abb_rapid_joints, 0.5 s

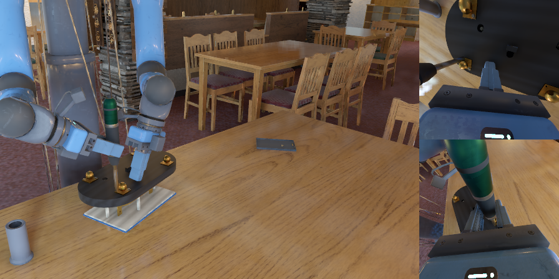R joints 11 18 85 63 -107 94, 525 -108 218, -3 87 -49, 100 4 1, 30. L joints -24 14 89 17 -91 51, 496 -41 116, 6 -36 -93, -41 84 -35, 0. Torso joints 724. Base. Camera 1291 -403 573, -74 55 -38, 58 81 3
T_ROB_R: MoveAbsJ [10.9,17.8,84.5,63.1,-107.4,94.3], vmax, fine, tool0;
T_ROB_R: g_MoveTo 29.6;
T_ROB_L: MoveAbsJ [-23.9,14.4,88.8,16.8,-91.2,51.0], vmax, fine, tool0;
T_ROB_L: g_MoveTo 0.0;
Set_torso [724.5];
Set_base [0.0,0.0,0.0];

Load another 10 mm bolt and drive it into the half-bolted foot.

T_ROB_R: MoveAbsJ [10.8,18.0,84.2,62.8,-108.1,94.4], vmax, fine, tool0;
T_ROB_R: g_MoveTo 0.0;
T_ROB_L: MoveAbsJ [-23.8,14.6,85.0,17.0,-89.2,50.2], vmax, fine, tool0;
Set_torso [723.2];
Set_base [0.1,0.0,0.0];
